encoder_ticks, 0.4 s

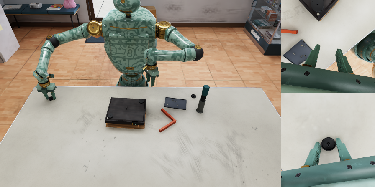R joints 47 77 -51 85 107 -89 -149, 438 -545 13, 0 0 -100, -1 100 0, 40. L joints 93 43 -81 124 -134 118 -19, 418 154 153, 0 0 -100, -86 -51 0, 41. Torso joints 247. Base. Camera 1437 123 991, -73 -2 -68, -3 100 0
2582,2929,1472,3020,3261,1036,352,40,3105,2534,1130,3456,527,3394,1832,41,247,0,0,2048

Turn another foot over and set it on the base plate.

2580,2932,1473,3024,3260,1041,353,28,3105,2534,1130,3456,527,3394,1832,41,247,0,0,2048
